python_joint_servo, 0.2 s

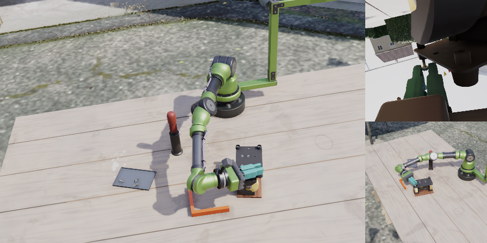R joints 28 84 38 28 -17 140 19, 534 11 137, -21 97 -13, -98 -20 4, 8. Camera 1516 -245 1210, -77 2 -64, 11 99 -11
arm.servo_j([0.484, 1.458, 0.662, 0.495, -0.301, 2.442, 0.330])
arm.gripper.move(0.008)

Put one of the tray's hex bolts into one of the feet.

arm.servo_j([0.487, 1.447, 0.663, 0.522, -0.278, 2.411, 0.346])
arm.gripper.move(0.000)
